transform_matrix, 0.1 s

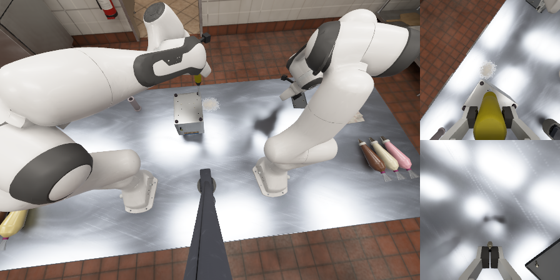R 474 -537 95, 10 35 -93, 53 -81 -25, 2. L 466 -13 384, 26 -37 -89, -83 -56 0, 32. Camera -102 -6 889, 39 -4 -92, -11 -99 0
right matrix: 0.840 0.533 0.104 0.474 0.470 -0.809 0.354 -0.537 0.273 -0.249 -0.929 0.095; gripper: 0.002
left matrix: 0.499 -0.828 0.256 0.466 -0.740 -0.561 -0.371 -0.013 0.451 -0.004 -0.893 0.384; gripper: 0.032

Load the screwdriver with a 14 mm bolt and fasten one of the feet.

right matrix: 0.767 0.628 0.131 0.480 0.503 -0.716 0.484 -0.488 0.398 -0.305 -0.865 0.110; gripper: 0.000
left matrix: 0.550 -0.787 0.281 0.488 -0.703 -0.618 -0.353 -0.050 0.451 -0.004 -0.893 0.403; gripper: 0.000
